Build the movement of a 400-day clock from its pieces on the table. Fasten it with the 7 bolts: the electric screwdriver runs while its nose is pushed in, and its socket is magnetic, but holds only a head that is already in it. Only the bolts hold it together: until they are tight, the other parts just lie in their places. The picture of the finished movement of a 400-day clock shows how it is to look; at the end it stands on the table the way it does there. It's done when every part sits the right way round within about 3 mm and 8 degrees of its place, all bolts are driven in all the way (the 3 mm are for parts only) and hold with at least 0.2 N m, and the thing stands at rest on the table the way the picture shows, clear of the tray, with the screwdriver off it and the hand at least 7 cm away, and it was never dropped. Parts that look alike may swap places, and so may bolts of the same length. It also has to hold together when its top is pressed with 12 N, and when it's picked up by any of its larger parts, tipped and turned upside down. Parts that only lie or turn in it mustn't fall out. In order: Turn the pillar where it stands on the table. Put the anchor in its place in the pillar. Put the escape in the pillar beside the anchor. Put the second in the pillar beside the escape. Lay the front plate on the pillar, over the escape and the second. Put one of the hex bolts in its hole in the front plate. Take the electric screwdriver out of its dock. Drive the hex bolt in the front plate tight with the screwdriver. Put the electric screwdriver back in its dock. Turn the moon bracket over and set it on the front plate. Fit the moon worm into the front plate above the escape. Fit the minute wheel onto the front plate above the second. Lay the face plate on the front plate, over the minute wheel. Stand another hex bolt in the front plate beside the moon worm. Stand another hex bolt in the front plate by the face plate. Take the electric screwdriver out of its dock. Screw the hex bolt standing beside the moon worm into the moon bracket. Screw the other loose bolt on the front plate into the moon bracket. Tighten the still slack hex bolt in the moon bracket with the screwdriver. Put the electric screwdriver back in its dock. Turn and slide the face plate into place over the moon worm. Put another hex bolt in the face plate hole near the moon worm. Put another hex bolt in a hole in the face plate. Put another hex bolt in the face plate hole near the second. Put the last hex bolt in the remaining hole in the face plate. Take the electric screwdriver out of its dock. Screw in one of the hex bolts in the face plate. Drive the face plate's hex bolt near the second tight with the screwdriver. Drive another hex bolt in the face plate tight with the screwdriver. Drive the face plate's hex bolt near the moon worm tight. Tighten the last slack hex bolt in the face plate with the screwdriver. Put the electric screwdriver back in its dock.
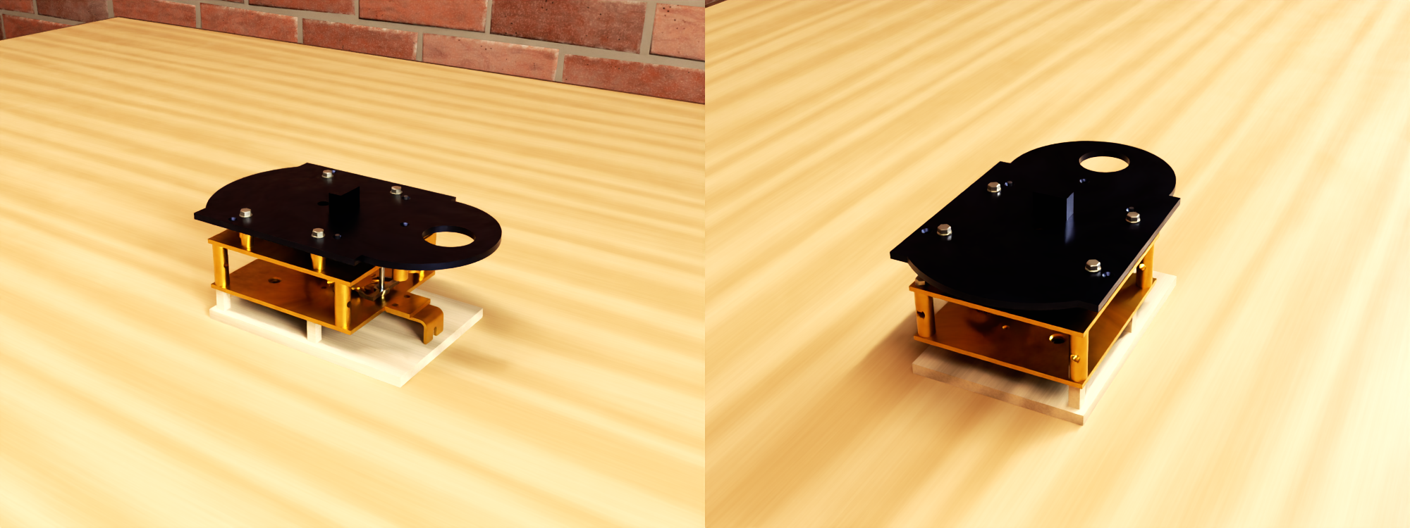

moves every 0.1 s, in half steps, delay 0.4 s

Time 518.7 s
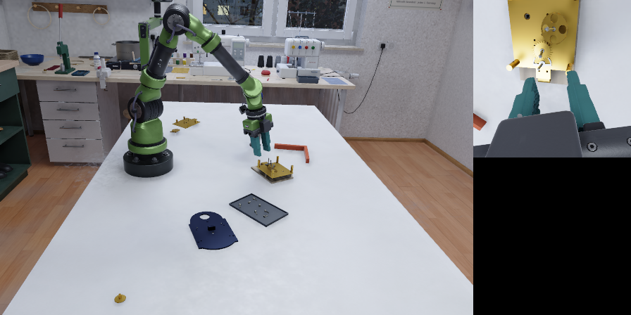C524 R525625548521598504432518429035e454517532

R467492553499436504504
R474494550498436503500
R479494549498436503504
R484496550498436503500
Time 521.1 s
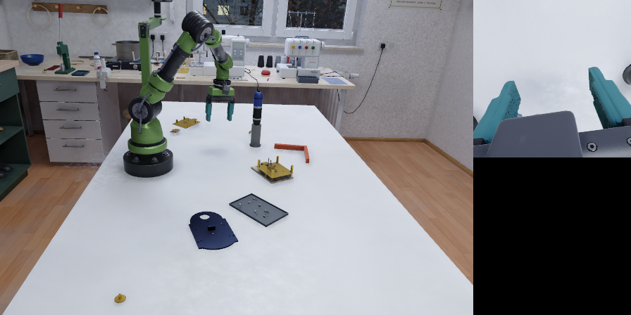C524 R487619608495600497589506545081e473525544

R460500538501438496503e510512530
R459500539502438497500
R458502541501436498500
R459502542502436497500
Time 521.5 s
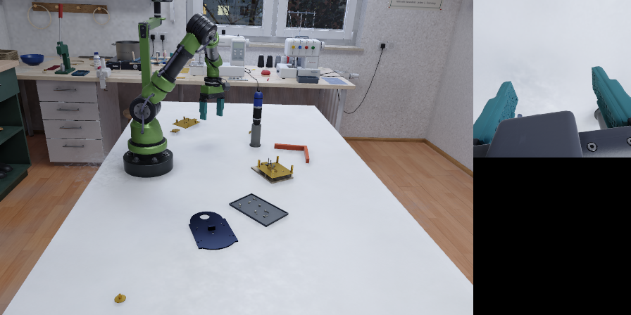C524 R478619618500600495553504585088e476527552

R459506549504438498503
R458508561504438498500
R460512569504438498500
R463514575504440498500
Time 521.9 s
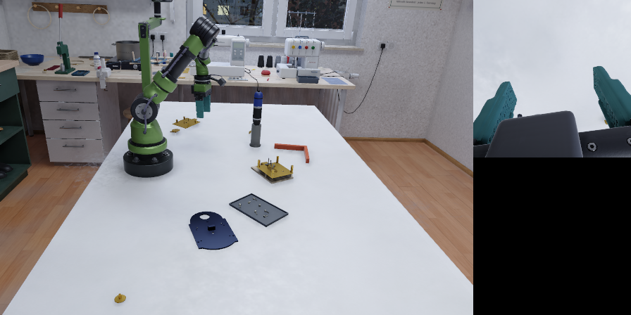C524 R469619627505600496507503600091e477530560

R463516582503444500500e504540570
R463518589503446500500
R464520590504452501500
R469520584504462501500
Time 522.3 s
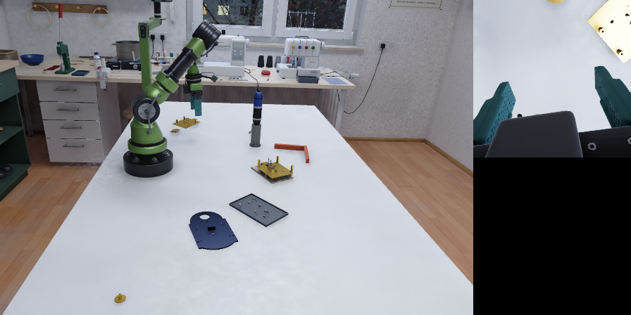C524 R460621641507600502461501592094e478535573

R477516565503472500500
R487508542503482500500
R494504523503490500500
R499502509
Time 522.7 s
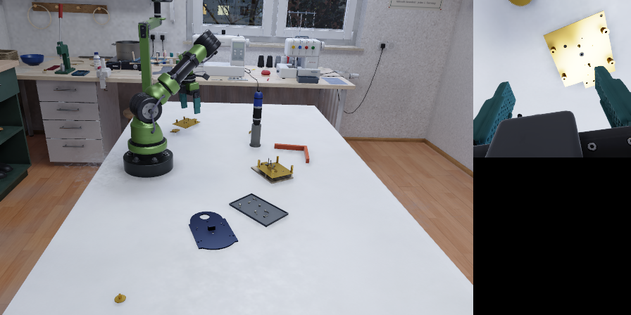C524 R452625660505600506429500571094e476545589

hold
hold
hold
hold
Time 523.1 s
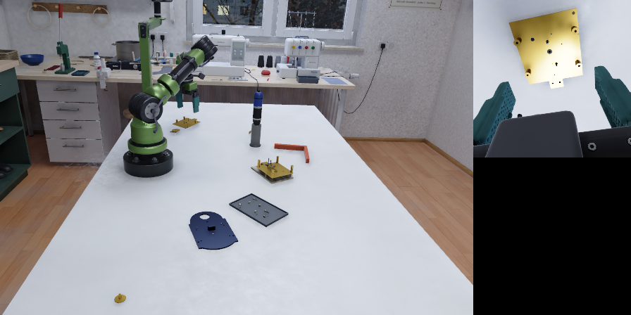C524 R449627668505600507421499561094e474548594

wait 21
R502504501
R502510501
R502522501e508516506
R501532498499500502500
R501538498
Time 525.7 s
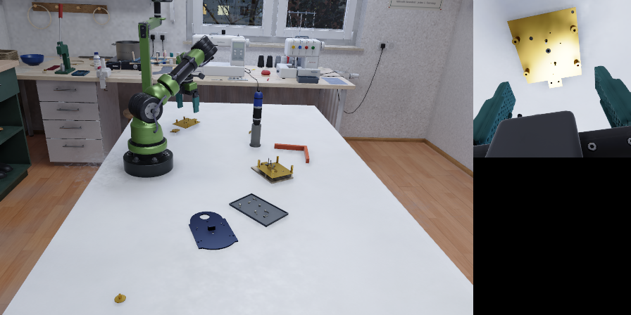C524 R450627668505600508421499561094e474548593

R501540498
R500534500
R503530500
R501526498
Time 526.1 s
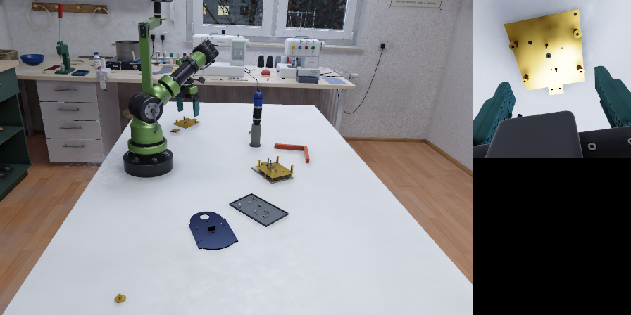C524 R450634668504600507421499561094e475552595

R498522499
R497514500
R500508500
R500504500
